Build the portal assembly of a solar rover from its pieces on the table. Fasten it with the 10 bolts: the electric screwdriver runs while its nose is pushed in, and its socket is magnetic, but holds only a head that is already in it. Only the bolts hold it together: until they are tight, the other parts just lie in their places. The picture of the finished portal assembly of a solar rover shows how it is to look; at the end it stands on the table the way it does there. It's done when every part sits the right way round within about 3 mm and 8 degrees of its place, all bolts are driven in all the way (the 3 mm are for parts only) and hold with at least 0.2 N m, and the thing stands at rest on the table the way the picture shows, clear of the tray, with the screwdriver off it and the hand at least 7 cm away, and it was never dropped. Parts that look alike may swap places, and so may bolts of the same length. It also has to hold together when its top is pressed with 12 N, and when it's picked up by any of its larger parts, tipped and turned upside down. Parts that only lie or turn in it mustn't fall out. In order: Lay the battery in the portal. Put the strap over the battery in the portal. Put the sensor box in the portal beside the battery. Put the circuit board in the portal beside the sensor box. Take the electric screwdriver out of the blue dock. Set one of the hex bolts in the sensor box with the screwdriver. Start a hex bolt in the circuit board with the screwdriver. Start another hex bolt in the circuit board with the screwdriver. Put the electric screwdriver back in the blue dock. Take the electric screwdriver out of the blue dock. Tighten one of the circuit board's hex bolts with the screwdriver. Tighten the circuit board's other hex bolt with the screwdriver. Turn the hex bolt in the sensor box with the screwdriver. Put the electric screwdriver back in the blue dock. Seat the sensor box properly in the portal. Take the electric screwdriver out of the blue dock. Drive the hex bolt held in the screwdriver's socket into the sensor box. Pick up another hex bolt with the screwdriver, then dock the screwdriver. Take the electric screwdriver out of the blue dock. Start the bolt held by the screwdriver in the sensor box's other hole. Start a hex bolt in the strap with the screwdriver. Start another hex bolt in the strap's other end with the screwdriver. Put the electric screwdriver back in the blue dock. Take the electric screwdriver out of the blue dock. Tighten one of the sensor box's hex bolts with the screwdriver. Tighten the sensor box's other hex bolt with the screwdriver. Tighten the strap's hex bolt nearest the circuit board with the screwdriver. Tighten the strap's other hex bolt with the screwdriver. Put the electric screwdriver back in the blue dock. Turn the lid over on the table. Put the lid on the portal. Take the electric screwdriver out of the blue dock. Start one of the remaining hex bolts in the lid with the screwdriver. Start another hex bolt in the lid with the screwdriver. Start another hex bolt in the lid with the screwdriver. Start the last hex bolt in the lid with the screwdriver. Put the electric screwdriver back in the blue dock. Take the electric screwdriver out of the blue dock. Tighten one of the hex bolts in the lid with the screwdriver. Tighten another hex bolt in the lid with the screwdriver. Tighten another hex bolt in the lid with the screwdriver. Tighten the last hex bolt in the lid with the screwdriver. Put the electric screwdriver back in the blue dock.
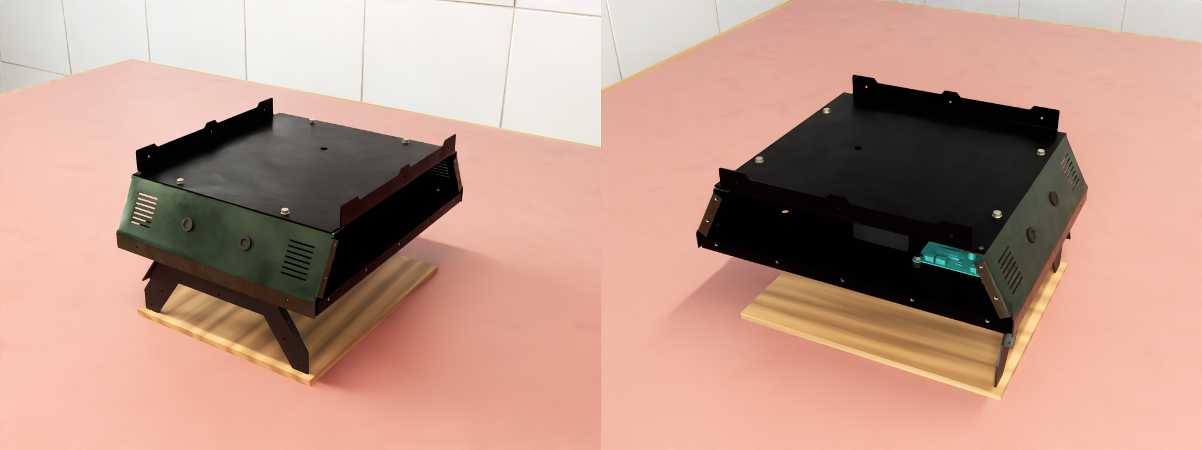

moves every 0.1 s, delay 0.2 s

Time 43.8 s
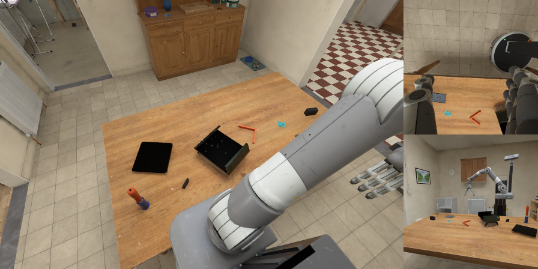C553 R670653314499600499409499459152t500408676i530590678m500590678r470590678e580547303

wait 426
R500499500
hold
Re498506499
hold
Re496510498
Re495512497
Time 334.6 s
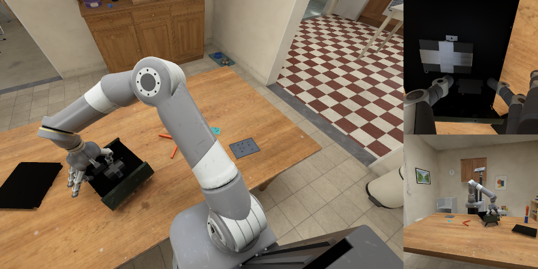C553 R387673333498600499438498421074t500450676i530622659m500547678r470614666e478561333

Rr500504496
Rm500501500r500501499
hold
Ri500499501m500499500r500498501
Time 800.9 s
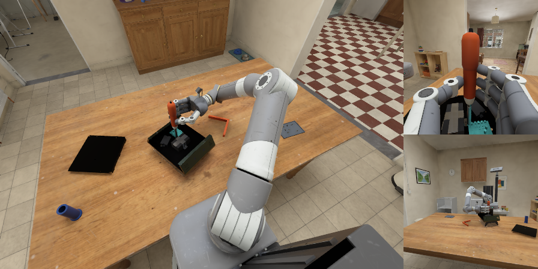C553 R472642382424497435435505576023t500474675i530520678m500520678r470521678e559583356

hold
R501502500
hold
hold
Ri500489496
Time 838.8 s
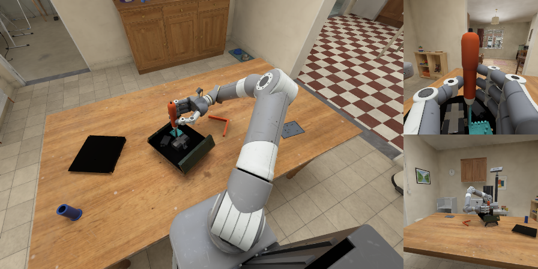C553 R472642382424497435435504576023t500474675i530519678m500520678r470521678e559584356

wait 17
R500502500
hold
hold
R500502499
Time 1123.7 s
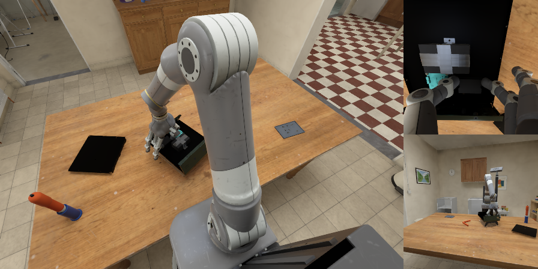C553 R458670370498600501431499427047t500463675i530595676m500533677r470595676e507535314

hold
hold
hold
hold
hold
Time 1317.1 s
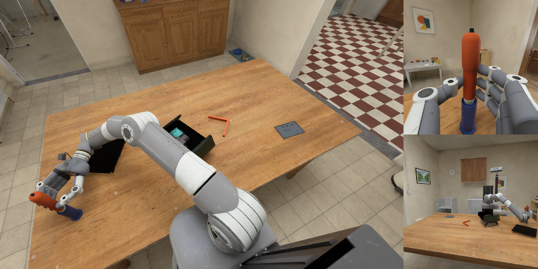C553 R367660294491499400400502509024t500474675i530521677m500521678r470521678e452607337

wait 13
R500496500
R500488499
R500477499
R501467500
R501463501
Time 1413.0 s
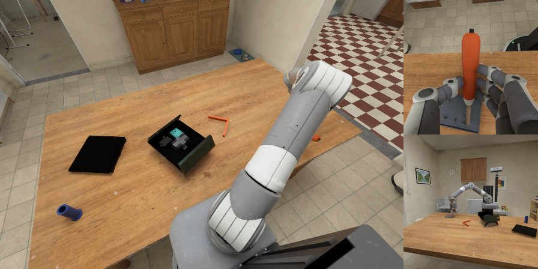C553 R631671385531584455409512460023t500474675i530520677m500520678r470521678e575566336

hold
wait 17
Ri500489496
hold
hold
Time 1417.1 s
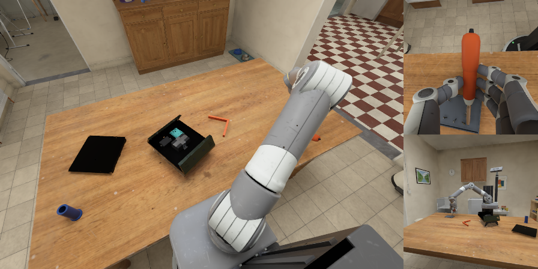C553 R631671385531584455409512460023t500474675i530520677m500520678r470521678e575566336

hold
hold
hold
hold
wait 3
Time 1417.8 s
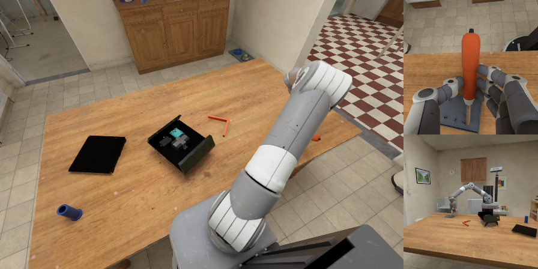C553 R631671385531584455409512460023t500474675i530520677m500520678r470521678e575566336

hold
hold
hold
hold
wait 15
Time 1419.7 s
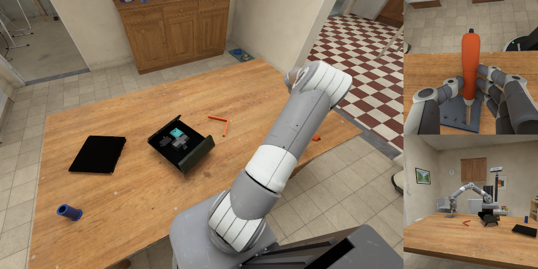C553 R631671385531584455409512460023t500474675i530520677m500520678r470521678e575566336

hold
hold
hold
hold
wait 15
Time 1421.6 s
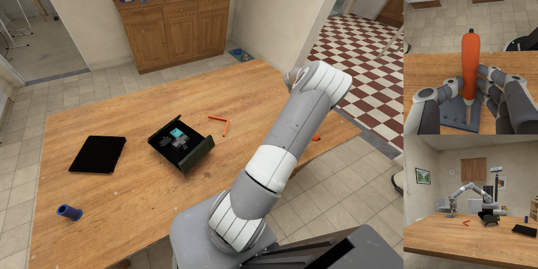C553 R631671385531584455409512460023t500474675i530520677m500520678r470521678e575566336

hold
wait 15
Rr500487495
hold
hold
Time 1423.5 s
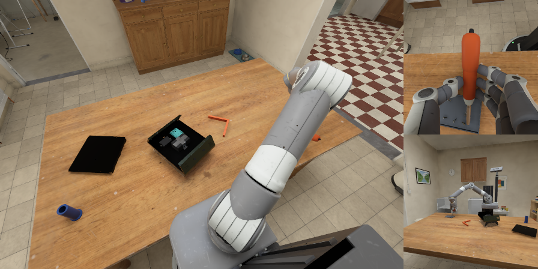C553 R631671385531584455409512460023t500474675i530520677m500520678r470521678e575566336

hold
hold
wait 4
R499492500
R498483500
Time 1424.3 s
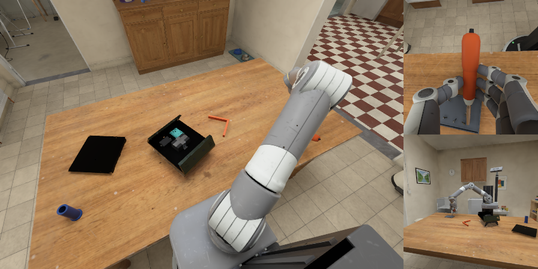C553 R631671385531584455409512460023t500474675i530520677m500520678r470520678e575566336

R490478500500502501500
R480477500499505502500
R468482500498508504500r500488496
R458488500497510505500
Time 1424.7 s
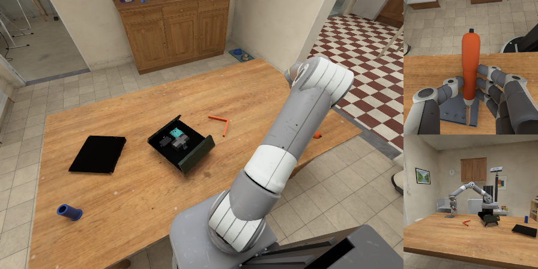C553 R628664385529584454408511463023t500474675i530520677m500520678r470520678e573564335

R453490499497511505500
R450490499497512505500
R450491500496512506500e493499504
R451492502495512506500
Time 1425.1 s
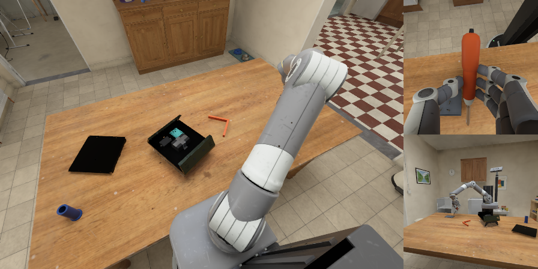C553 R609659384516584448403504477023t500474675i530520677m500520678r470520678e568560335

R451494500495512506500
R450494497495512505500
R449493495494512505500
R449492495493512505500
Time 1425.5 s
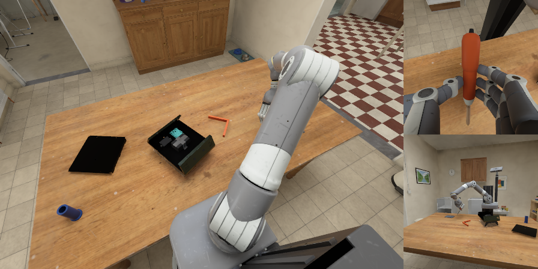C553 R586656384499581441400495494023t500474675i530520677m500520678r470520678e564560337

R451492497493512505500
R452492498493512505500
R452492499492511505500e497504505
R451491498492511505500
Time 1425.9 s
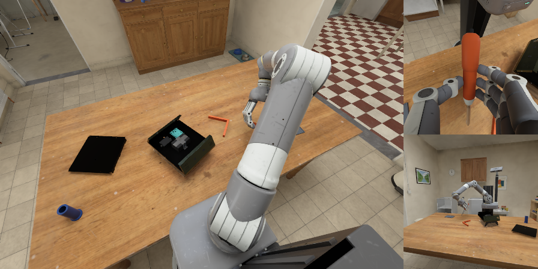C553 R564652383483575436402489513023t500474675i530520677m500520678r470520678e560559339

R452490497491511505500
R452487496491511505500
R451487497490511504500
R451486497490510504500
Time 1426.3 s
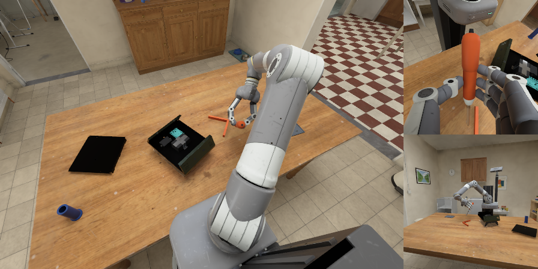C553 R542648382467564431406485530023t500474675i530520677m500520678r470520678e557559341

R451485498489510504500
R452482499489511504500i500490497
R453482500489510505500
R454482500488510504500
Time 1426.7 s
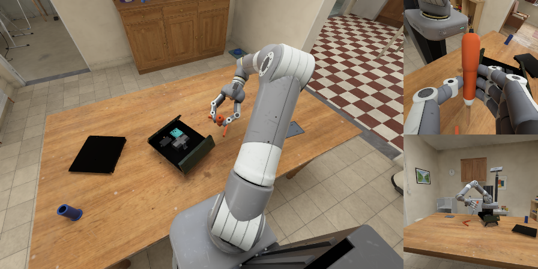C553 R520641380453551428413486547023t500474675i530520677m500520678r470520678e553559343

R454482499487510504500i500489496
R455481498486510504500
R455482499486510504500
R455484501486509504500
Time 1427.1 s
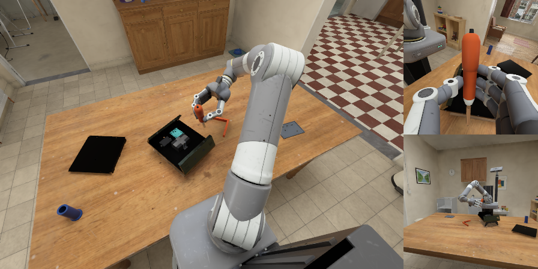C553 R499633380440534428421492561023t500474675i530520677m500520678r470520678e548559344

R457486501485509504500e481503507
R459488502484509504500
R465494502486507504500
R473501503489506503500
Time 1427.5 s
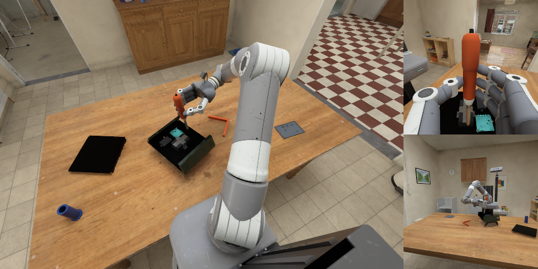C553 R479626381429515431431503572023t500474675i530520677m500520678r470520678e541560347

R483509502493504502500
R490516500496503501500
R495524499
R498528499e495514511
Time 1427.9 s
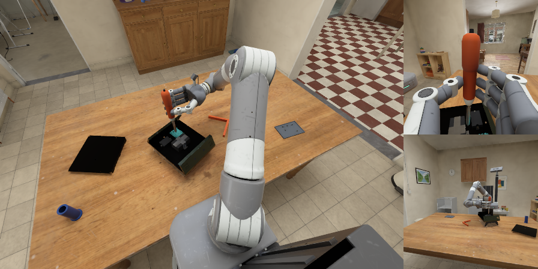C553 R469628382424502435435511575023t500474675i530520677m500520678r470520678e535563351

R500524499
R501517499
R501509499
hold
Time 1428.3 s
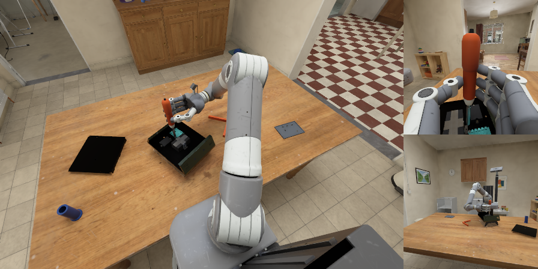C553 R468639381423501436436512576023t500474675i530520677m500520678r470520678e533569355

hold
hold
hold
hold
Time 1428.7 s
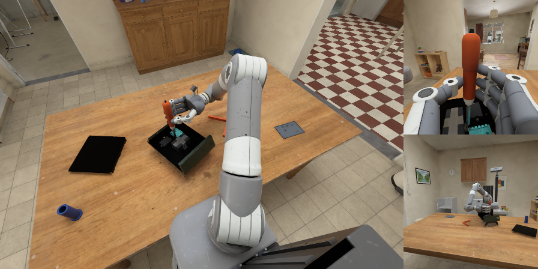C553 R468640381423501436436512576023t500474675i530520677m500520678r470520678e533570356

hold
hold
hold
hold
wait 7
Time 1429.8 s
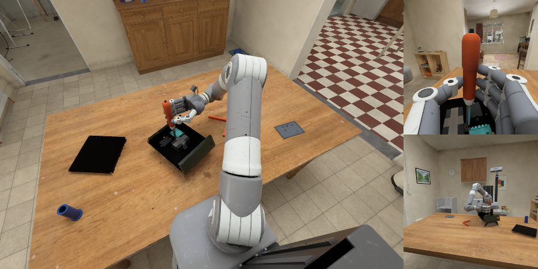C553 R468640381423501436436512576023t500474675i530520677m500520678r470520678e533570356

hold
hold
hold
hold
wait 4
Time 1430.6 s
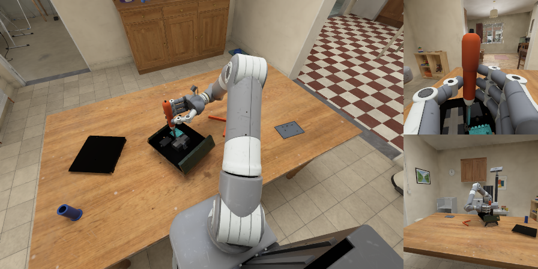C553 R468640381423501436436512576023t500474675i530520677m500520678r470520678e533570356

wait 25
Rm500486495
hold
R501501499
R503502499
R504502499499500500500
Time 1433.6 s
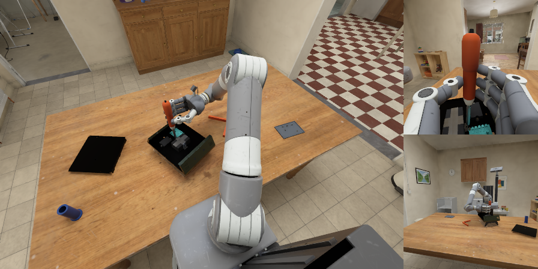C553 R468641381423501436436512576023t500474675i530520677m500520678r470520678e533570356

hold
hold
hold
hold
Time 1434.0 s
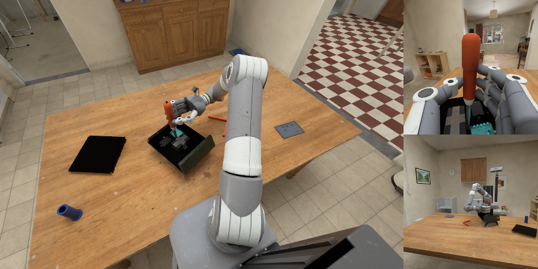C553 R469641381423501436436512576023t500474675i530520677m500520678r470520678e534571356

R500499500
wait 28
R499501499
R499503498
R499503498
hold
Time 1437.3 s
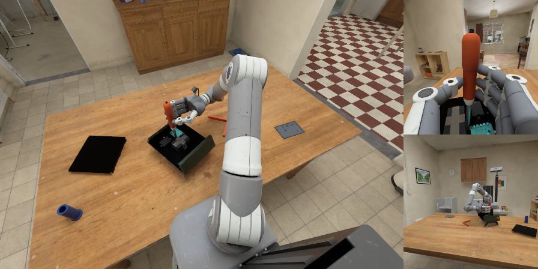C553 R469642381423501436436512576023t500474675i530520677m500520678r470520678e534571356

hold
R501499500
R502499499501500502500
R503499497503500503500
R504499497503500503500
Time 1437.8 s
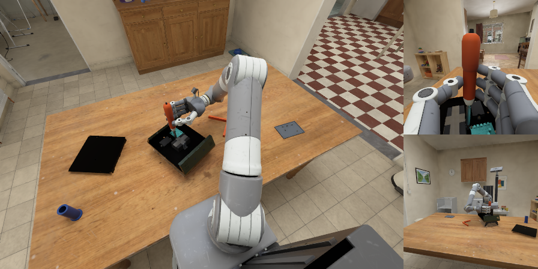C553 R469642380423501436436512576023t500474675i530520677m500520678r470520678e534571356

R504499497503500503500
hold
hold
hold
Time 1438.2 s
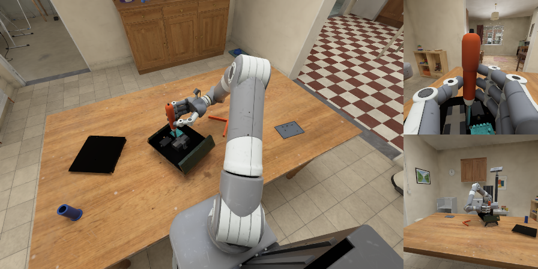C553 R470642379423500436436506577023t500474675i530520677m500520678r470520678e536571356

hold
hold
hold
hold
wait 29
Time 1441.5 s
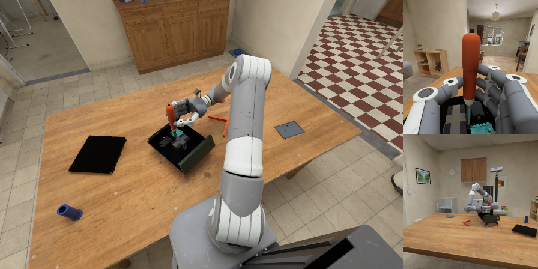C553 R470642379423500436436506576023t500474675i530520677m500520678r470520678e536571356

hold
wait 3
R500500500
R500501500
R500502500
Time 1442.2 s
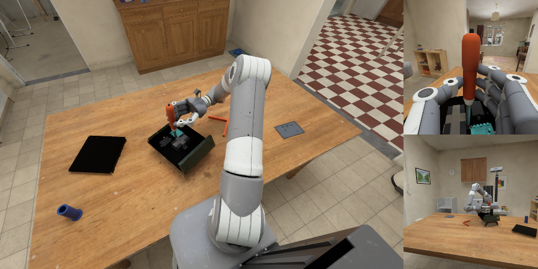C553 R470642379423500436436506576023t500474675i530520677m500520678r470520678e536571356

R500502500
R500502500
hold
hold
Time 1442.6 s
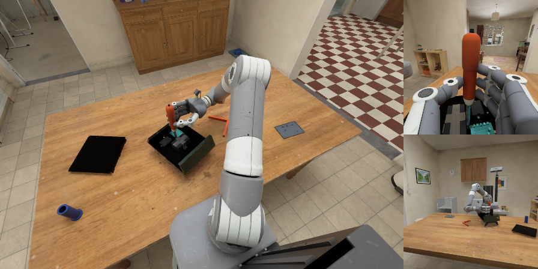C553 R470643379423500436436506577023t500474675i530520677m500520678r470520678e536572356

hold
hold
hold
hold
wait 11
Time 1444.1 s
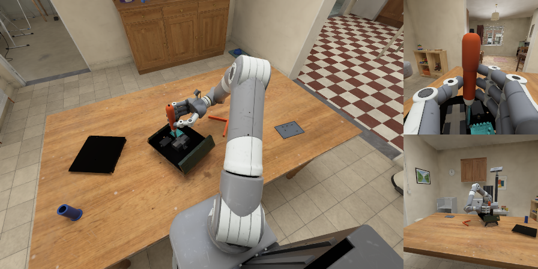C553 R470643379423500436436506577023t500474675i530520677m500520678r470520678e536572356

hold
hold
Rt500522492
hold
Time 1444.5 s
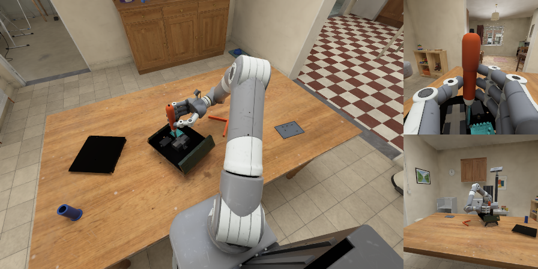C553 R470643379423500436436506577023t500474675i530520677m500520678r470520678e536572356

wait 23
R500502499t500523491
R500503499
hold
hold
hold
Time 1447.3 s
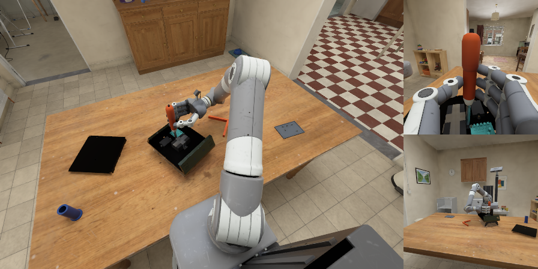C553 R470644379423500436436506577023t500474675i530520677m500520678r470520678e536572356

hold
hold
hold
hold
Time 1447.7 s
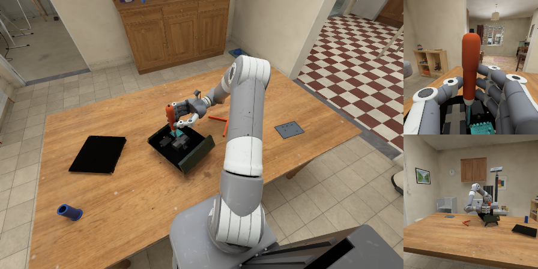C553 R470644379423500436436506577023t500474675i530520677m500520678r470520678e536572356

hold
hold
hold
hold
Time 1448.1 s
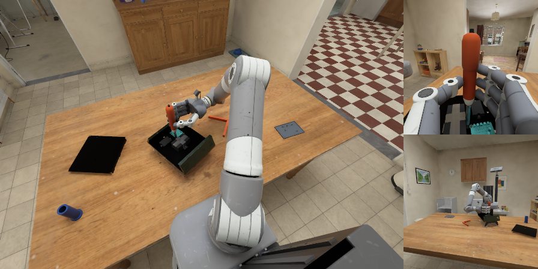C553 R470644379423500436436506577023t500474675i530520677m500520678r470520678e536572356

hold
hold
hold
hold
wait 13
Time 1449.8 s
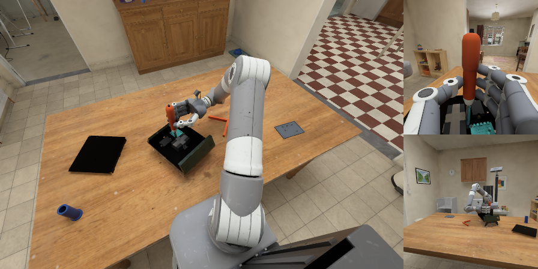C553 R470644379423500436436506577023t500474675i530520677m500520678r470520678e536572356

hold
hold
hold
hold
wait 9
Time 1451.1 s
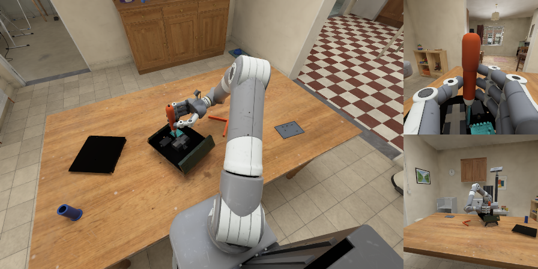C553 R470644379423500436436506577023t500474675i530520677m500520678r470520678e536572356

hold
hold
hold
hold
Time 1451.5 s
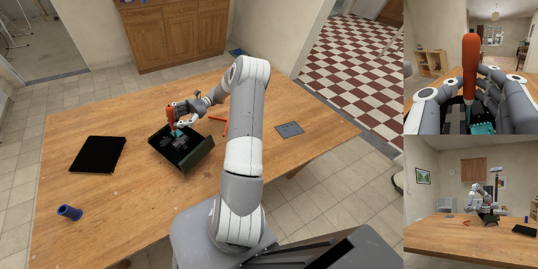C553 R470644379423500436436506577023t500474675i530520677m500520678r470520678e536572356

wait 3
R500500500
R500497500
R500494500
R499490500
R499487500
R499488500
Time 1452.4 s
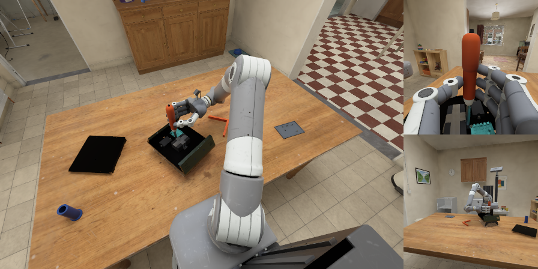C553 R470643379423500436436506576023t500474675i530520677m500520678r470520678e536571356

R499491500e497495497
R500495499
hold
hold
